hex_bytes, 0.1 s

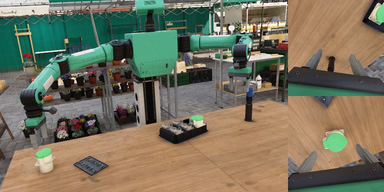R -508 453 1005, 0 100 0, 5 0 -100, 107. L 503 358 1298, 0 100 0, -75 0 66, 74. Base. Camera 600, -2 27 96, 100 7 0

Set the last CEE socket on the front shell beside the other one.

8097F68B77F57FA80E08180080080080080080052B800800800
